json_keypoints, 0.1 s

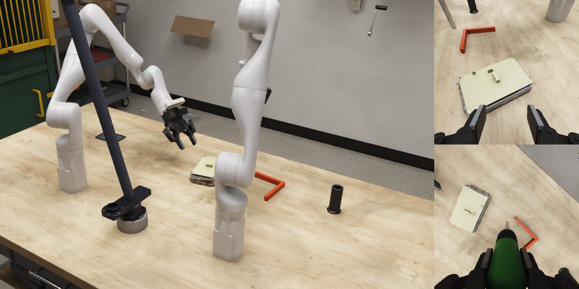R 486 -163 286, 0 2 -100, 63 -77 -2, 35. L 416 74 111, -19 -72 -67, -97 26 -1, 54. Camera -912 -861 917, 77 46 -45, 52 -85 2
{"right": {"points": [485.9, -166.1, 406.0, 468.9, -142.0, 286.4, 503.9, -184.8, 285.6]}, "left": {"points": [437.9, 160.7, 191.6, 379.9, 83.9, 111.1, 451.2, 65.0, 111.5]}}

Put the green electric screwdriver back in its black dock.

{"right": {"points": [481.8, -218.3, 415.0, 467.3, -198.1, 295.4, 496.2, -233.6, 294.7]}, "left": {"points": [422.7, 191.3, 207.2, 348.5, 118.9, 127.3, 449.3, 91.3, 127.0]}}
